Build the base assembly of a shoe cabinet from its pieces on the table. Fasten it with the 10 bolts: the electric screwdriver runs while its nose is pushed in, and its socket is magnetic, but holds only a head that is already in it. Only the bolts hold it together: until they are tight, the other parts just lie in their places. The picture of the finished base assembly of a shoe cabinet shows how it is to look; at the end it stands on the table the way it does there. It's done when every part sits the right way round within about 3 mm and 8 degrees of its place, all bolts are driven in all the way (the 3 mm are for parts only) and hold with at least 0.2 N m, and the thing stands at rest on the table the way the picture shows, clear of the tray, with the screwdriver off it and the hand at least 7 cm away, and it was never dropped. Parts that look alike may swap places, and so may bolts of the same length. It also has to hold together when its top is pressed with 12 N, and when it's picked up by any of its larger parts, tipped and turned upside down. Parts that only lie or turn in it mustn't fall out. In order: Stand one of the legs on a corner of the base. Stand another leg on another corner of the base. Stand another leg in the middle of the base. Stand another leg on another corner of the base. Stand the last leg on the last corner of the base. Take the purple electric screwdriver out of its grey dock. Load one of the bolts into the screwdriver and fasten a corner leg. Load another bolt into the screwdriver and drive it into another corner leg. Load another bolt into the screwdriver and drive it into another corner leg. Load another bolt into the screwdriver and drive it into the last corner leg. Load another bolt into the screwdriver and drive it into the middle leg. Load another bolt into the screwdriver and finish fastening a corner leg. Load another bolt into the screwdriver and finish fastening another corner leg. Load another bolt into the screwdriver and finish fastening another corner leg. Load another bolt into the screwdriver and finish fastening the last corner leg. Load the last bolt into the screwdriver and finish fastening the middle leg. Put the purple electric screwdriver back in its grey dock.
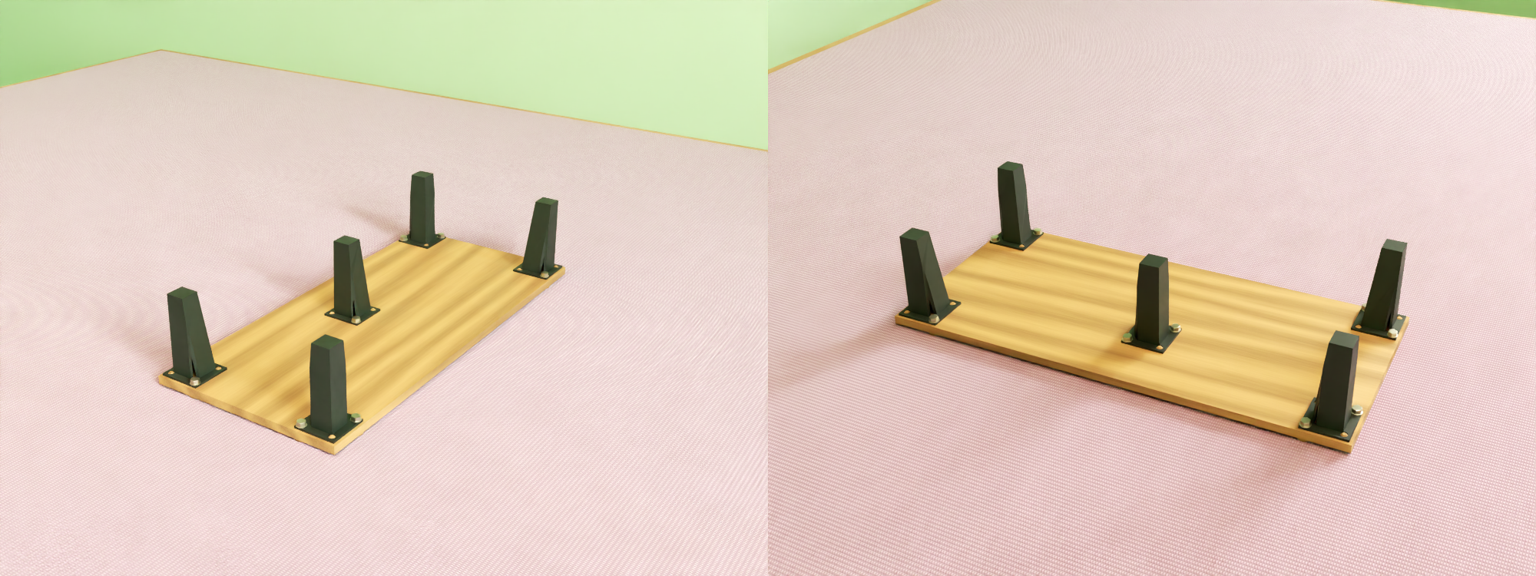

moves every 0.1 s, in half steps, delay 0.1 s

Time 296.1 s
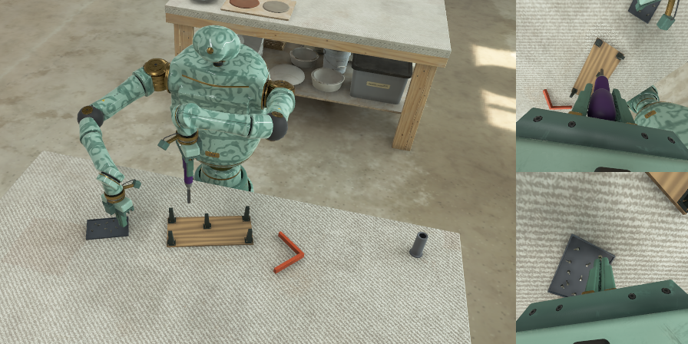C540 R405852583513599500580490441002e367784648 L461786584501600503460498592035e530749601

R562480517489516441500
R564480516490520437500
R562478517492524436500
R560476515493528438500
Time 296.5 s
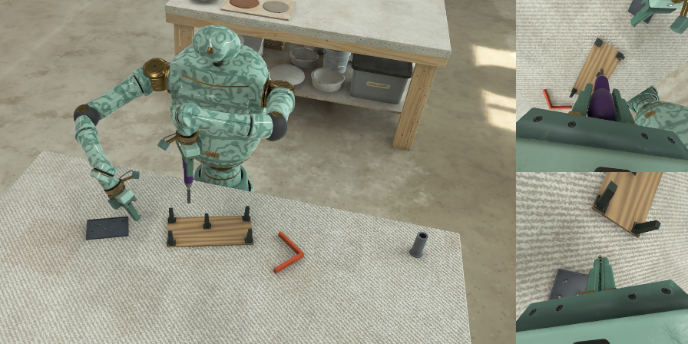C540 R420846586557581488555451432002e359792661 L461786584501600503460498592035e530749601

R557474514494532438500
R560472515498536437500
R558472516501538441500
R558472516503540442500
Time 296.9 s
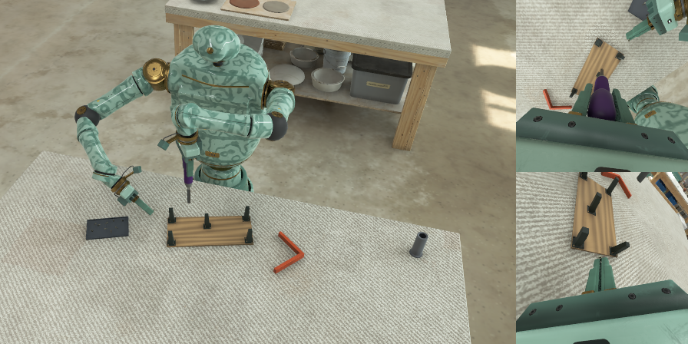C540 R431841588579554471517436425002e357799670 L461786584501600503460498592035e530749601

R554474516505544442500
R552476515510546443500
R550478515512546445500
R546478516514548446500
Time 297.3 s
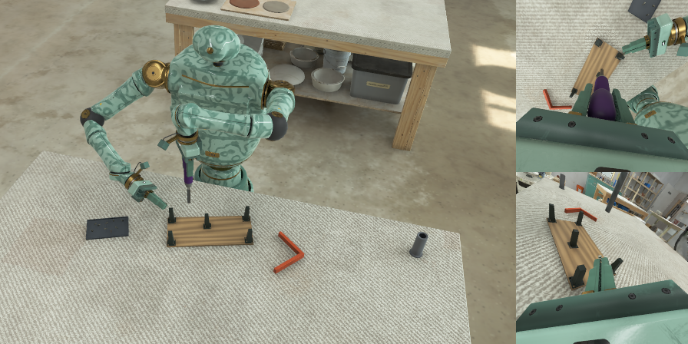C540 R442835591582523447467444424002e358809681 L461786584501600503460498592035e530749601

R543478514517550448500
R541480515519550450500e529542515
R539484513520548454500
R538486509519544460500
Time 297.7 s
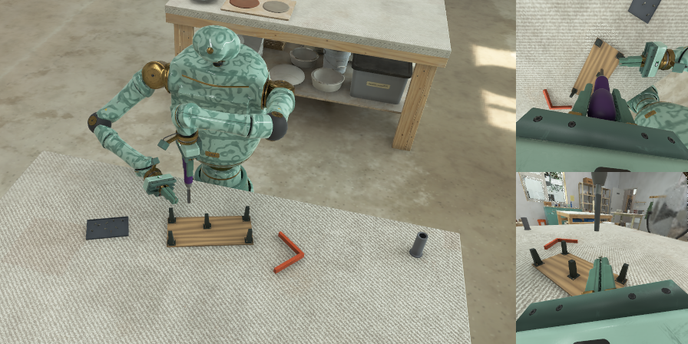C540 R450831594559503419422478442002e365820687 L461786584501600503460498592035e530749601

R536486499516538468500
R534488484512528477500
R529490472508516486500
R522492467
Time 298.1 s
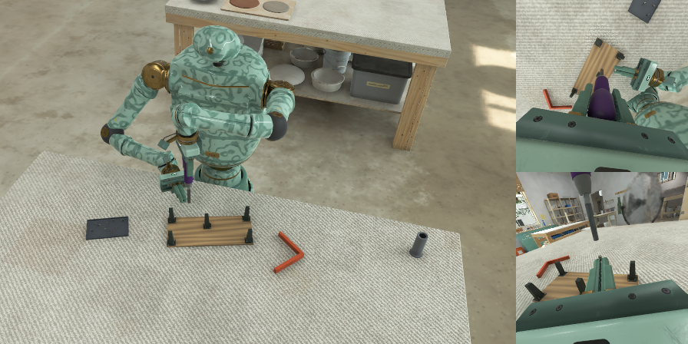C540 R457828590541502409409498459002e377829684 L461786584501600503460498592035e530749601

R517494470
R510494478
R504496489
hold
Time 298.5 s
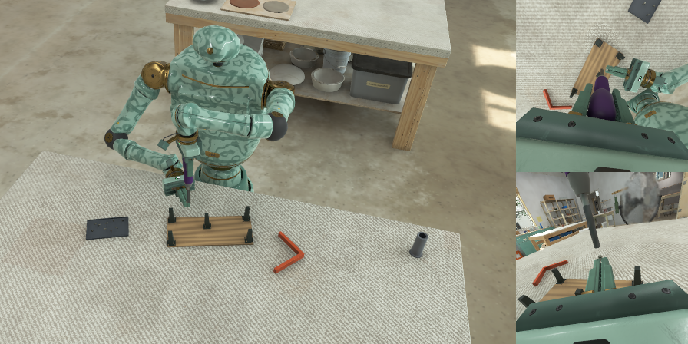C540 R459827585541502409409499459002e380830679 L461786584501600503460498592035e530749601

R500498500
hold
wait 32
L499498504
L495498507
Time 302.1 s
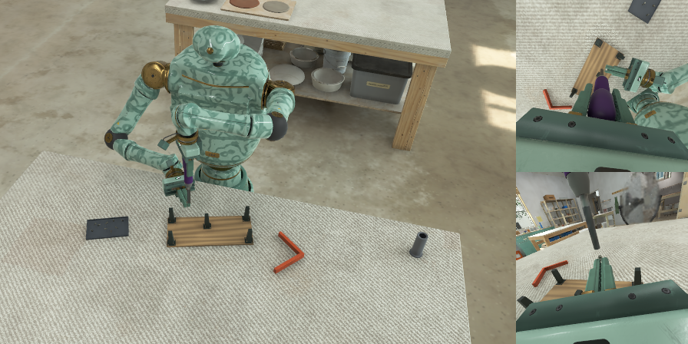C540 R459827585541502409409499459002e380829678 L461786584501600503460498592035e530749601

L494500509
L494502511
L494502511
L497502507
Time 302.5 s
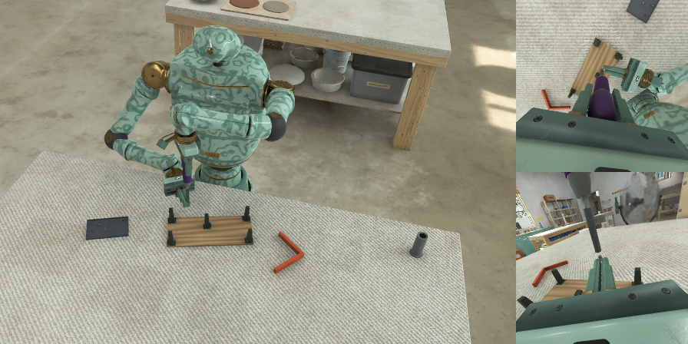C540 R459827585541502409409499459002e380829678 L460787586501600503460498592035e529750601

L498504502e498512498
L500504502
L499502504
hold
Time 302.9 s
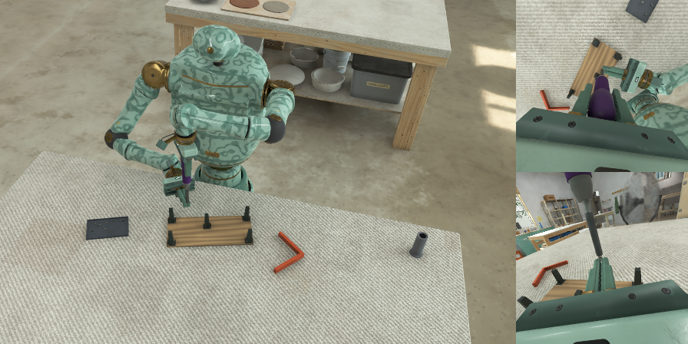C540 R459827585541502409409499459002e380829679 L460788586501600503460498592035e528751601

L499500504
L499500506
R500496502 L499498506
L501498506
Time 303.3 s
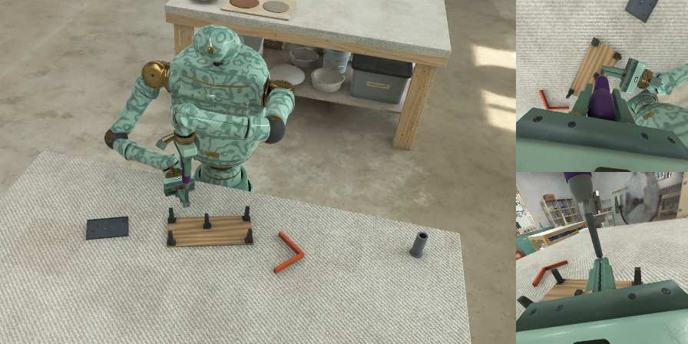C540 R459827585541502409409499459002e380829679 L459788587501600503460498592035e528752601

L501498504
L498500502
R500498500502500500500 L496500501
R498496502506500501500 L498498500
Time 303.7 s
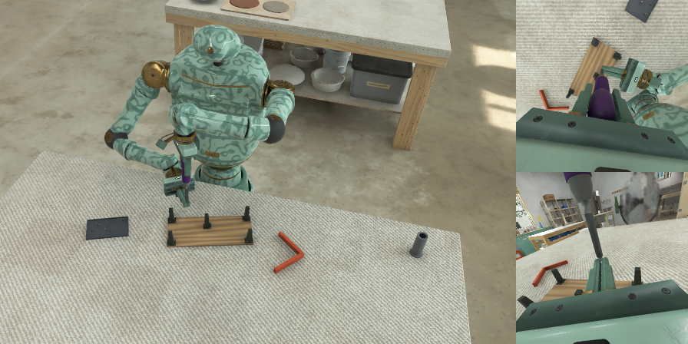C540 R459827585541503409409499459002e380829679 L459788587501600503460498592035e528752601

R500496502511500504500 L502498502500482500500
R500498502514500508500 L504500499500446500500
R500498502516500507500 L502500500500416500500
R501498504516500507500 L502500500500404500500
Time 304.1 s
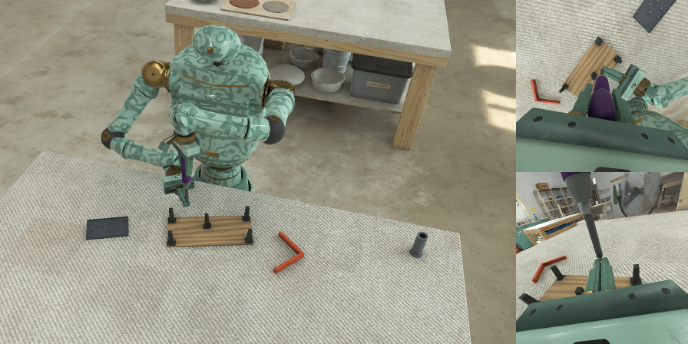C540 R459827585541514410409499459001e377825673 L459789587500600503431498572035e528753601

R499500506513500506500 L502498502500398500500
R501500504507500503500 L502498502500398500500e500508498
L502498502500398500500e502500500
L502498502500398500500e504498499
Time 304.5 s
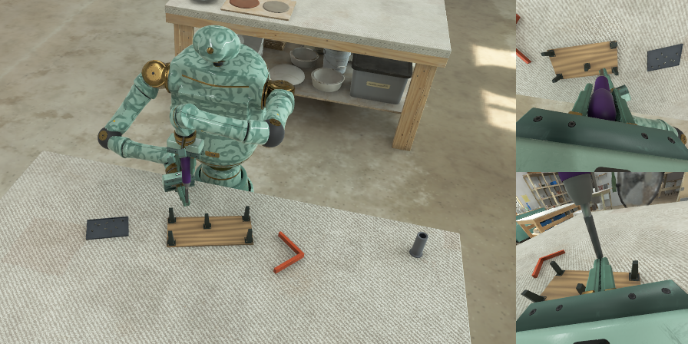C540 R459828586540521411409499459001e376823670 L459789587498600503400498504035e528755600

L503496504500418500500
L501498504500456500500
hold
R500498502
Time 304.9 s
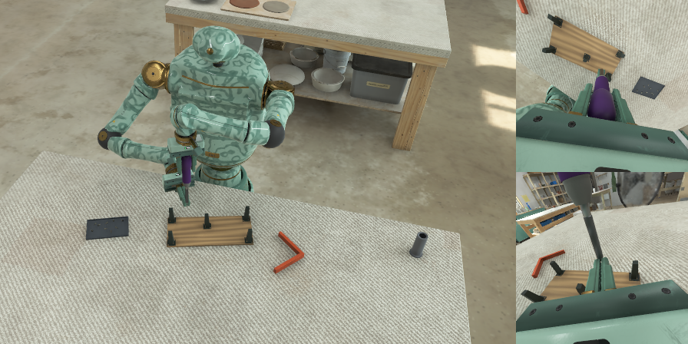C540 R459828586540521411409499459001e376823670 L460789587497600501406498467035e528756600

hold
hold
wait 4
L500498502500498500500
hold
